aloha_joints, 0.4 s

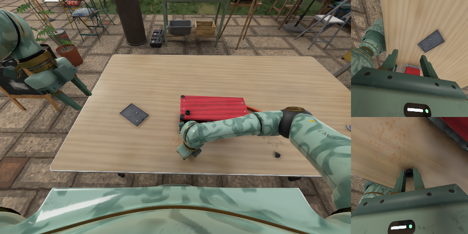R joints 66 25 -101 117 84 -100 89, 303 -62 21, 0 0 -100, 63 -78 0, 20. L joints 73 68 -53 110 145 -127 -6, 417 328 273, -9 -22 -97, 99 -6 -8, 60. Torso joints 322. Base. Head 0 57. Camera 142 0 584, 54 0 -84, 0 -100 0
[1.272, 1.191, -0.929, 1.923, 2.524, -2.217, -0.103, 0.54, 1.155, 0.435, -1.764, 2.043, 1.466, -1.737, 1.550, 0.18, 0.322, 0.000, 0.000, 0.000, 0.000, 0.996]

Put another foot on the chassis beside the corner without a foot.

[1.271, 1.191, -0.929, 1.923, 2.523, -2.217, -0.103, 0.54, 1.317, 0.429, -1.737, 2.152, 1.674, -1.836, 1.739, 0.15, 0.322, 0.000, 0.000, 0.000, 0.001, 0.996]
